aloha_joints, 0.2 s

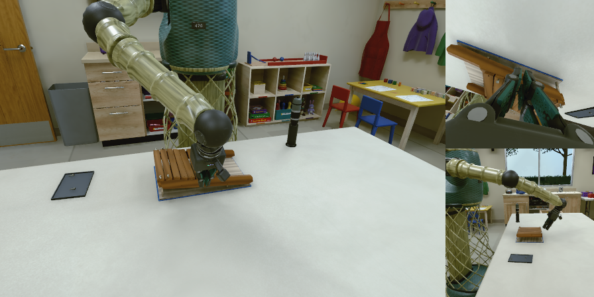R joints 80 9 68 56 112 90 -152, 785 6 85, -49 -11 -86, 27 -96 -3, 6. Torso joints 798. Base. Camera 1463 4 517, -89 8 -45, 8 100 2
[1.401, 0.158, 1.185, 0.983, 1.959, 1.579, -2.653, 0.06, 0.798, 0.000, 0.000, 0.000]

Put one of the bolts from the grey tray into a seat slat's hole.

[1.402, 0.165, 1.184, 0.998, 1.958, 1.574, -2.645, 0.00, 0.798, 0.000, 0.000, 0.000]
